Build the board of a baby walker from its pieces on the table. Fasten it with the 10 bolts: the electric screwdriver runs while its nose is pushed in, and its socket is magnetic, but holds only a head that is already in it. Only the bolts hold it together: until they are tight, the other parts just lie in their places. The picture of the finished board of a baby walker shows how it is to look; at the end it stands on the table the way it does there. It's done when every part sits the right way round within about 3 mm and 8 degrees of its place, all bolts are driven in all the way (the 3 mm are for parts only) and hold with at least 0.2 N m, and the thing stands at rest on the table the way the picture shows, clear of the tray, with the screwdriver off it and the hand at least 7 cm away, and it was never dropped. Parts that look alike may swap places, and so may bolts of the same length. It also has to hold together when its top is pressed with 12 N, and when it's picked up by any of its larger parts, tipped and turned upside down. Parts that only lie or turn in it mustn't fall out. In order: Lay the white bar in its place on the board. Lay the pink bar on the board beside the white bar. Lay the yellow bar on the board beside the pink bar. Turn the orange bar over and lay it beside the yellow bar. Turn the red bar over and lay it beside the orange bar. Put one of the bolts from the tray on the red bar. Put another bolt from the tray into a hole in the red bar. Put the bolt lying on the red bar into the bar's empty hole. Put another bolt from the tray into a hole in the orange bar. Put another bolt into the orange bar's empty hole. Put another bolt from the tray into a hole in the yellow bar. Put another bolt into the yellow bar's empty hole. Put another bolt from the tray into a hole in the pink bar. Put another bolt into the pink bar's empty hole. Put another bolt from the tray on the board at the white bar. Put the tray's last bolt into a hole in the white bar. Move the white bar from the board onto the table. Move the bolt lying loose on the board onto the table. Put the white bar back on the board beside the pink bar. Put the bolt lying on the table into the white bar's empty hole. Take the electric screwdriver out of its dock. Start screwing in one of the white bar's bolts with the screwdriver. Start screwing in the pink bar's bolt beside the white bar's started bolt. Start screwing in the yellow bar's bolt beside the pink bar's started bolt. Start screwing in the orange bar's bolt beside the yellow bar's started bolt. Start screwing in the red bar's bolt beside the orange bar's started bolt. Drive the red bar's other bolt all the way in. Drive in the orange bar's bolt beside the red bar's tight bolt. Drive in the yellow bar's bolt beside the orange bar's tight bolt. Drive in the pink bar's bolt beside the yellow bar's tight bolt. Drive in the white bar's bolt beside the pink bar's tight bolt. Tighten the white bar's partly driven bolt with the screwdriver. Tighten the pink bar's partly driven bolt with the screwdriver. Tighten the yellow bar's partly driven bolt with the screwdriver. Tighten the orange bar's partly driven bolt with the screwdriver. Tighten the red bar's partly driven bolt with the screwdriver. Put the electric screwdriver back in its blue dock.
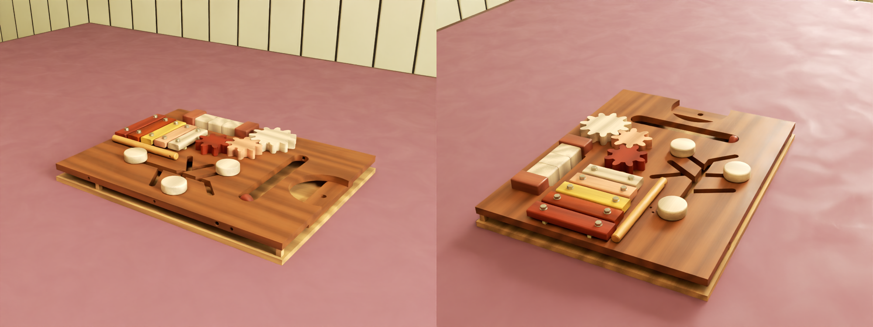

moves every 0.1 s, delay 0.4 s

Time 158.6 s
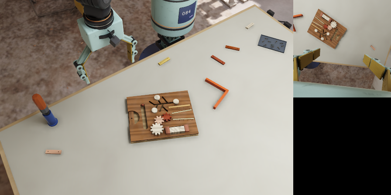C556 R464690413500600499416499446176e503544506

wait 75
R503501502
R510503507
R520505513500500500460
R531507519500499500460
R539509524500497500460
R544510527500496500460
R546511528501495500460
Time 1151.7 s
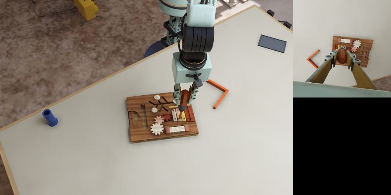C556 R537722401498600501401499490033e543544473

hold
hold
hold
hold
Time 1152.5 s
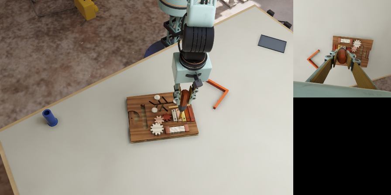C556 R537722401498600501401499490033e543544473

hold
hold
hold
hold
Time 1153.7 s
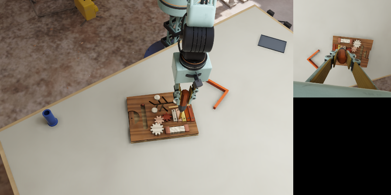C556 R537722401498600501401499490033e543544473

hold
hold
hold
hold
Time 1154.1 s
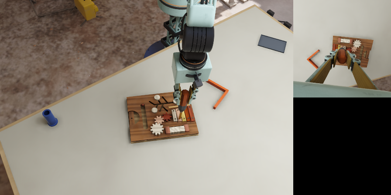C556 R537722401498600501401499490033e543544473

hold
hold
hold
hold
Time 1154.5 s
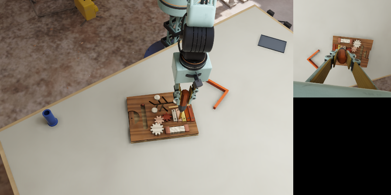C556 R537722401498600501401499490033e543544473

hold
hold
hold
hold
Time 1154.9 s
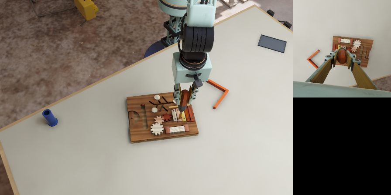C556 R537722401498600501401499490033e543544473

hold
hold
hold
hold
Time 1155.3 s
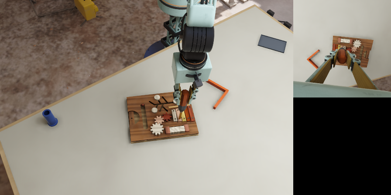C556 R537722401498600501401499490033e543544473

hold
hold
hold
hold
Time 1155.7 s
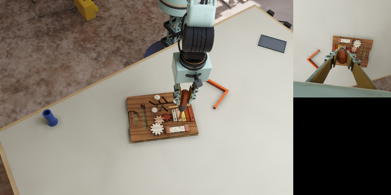C556 R537722401498600501401499490033e543544473

hold
hold
hold
hold
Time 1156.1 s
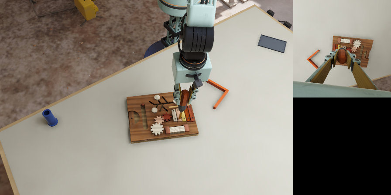C556 R537722401498600501401499490033e543544473

hold
hold
hold
hold
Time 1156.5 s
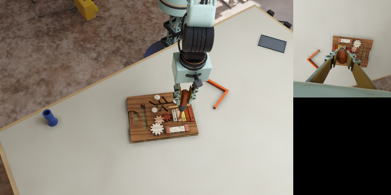C556 R537722401498600501401499490033e543544473

hold
hold
hold
hold
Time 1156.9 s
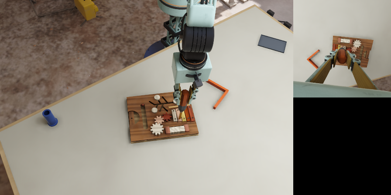C556 R537722401498600501401499490033e543544473

hold
hold
hold
hold
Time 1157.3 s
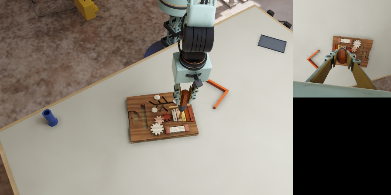C556 R537722401498600501401499490033e543544473

hold
hold
hold
hold
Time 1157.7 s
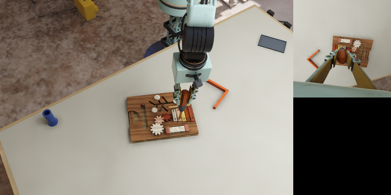C556 R537722401498600501401499490033e543544473

hold
hold
hold
hold
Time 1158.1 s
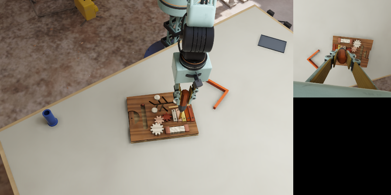C556 R537722401498600501401499490033e543544473

hold
hold
hold
hold
hold
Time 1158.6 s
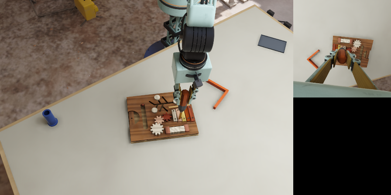C556 R537722401498600501401499490033e543544473

hold
hold
hold
hold
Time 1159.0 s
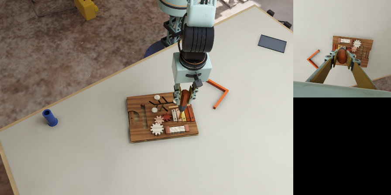C556 R537722401498600501401499490033e543544473

hold
hold
hold
hold
hold
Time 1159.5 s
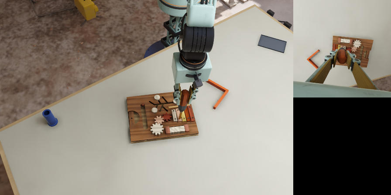C556 R537722401498600501401499490033e543544473

hold
hold
hold
hold
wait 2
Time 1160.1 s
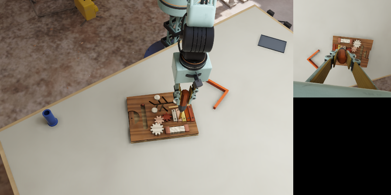C556 R537722401498600501401499490033e543544473

hold
hold
hold
hold
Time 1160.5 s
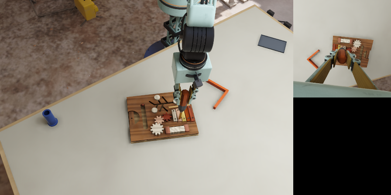C556 R537722401498600501401499490033e543544473

hold
hold
hold
hold
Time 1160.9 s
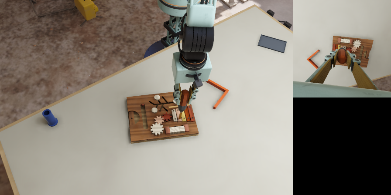C556 R537722401498600501401499490033e543544473

hold
hold
hold
hold
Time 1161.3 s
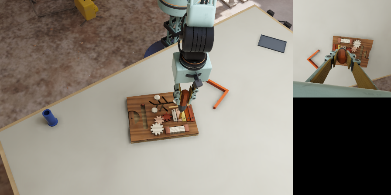C556 R537722401498600501401499490033e543544473

hold
hold
hold
hold
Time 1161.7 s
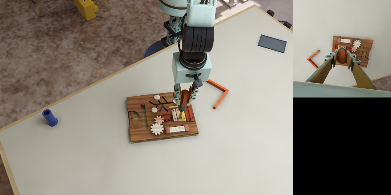C556 R537722401498600501401499490033e543544473

hold
hold
hold
hold
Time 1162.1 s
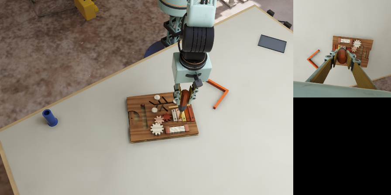C556 R537722401498600501401499490033e543544473

hold
hold
hold
hold
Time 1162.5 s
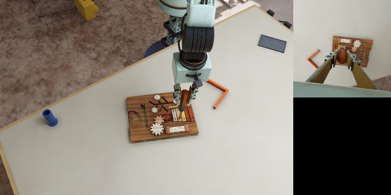C556 R537722401498600501401499490033e543544473

hold
hold
hold
hold
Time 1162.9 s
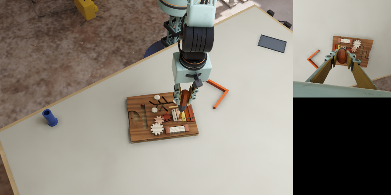C556 R537722401498600501401499490033e543544473

hold
hold
hold
hold
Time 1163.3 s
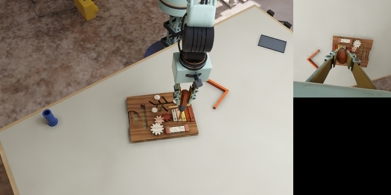C556 R537722401498600501401499490033e543544473

hold
hold
hold
hold
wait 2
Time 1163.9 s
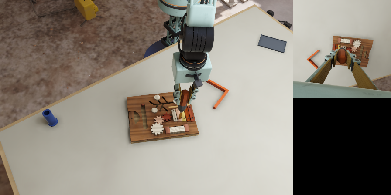C556 R537722401498600501401499490033e543544473

hold
hold
hold
hold
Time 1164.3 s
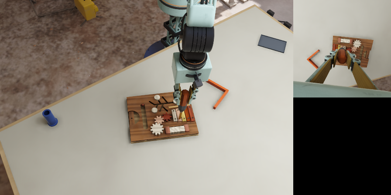C556 R537722401498600501401499490033e543544473

hold
hold
hold
hold
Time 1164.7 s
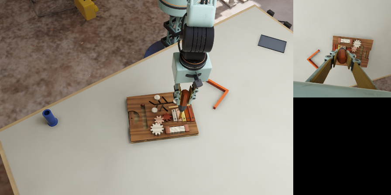C556 R537722401498600501401499490033e543544473

hold
hold
hold
hold
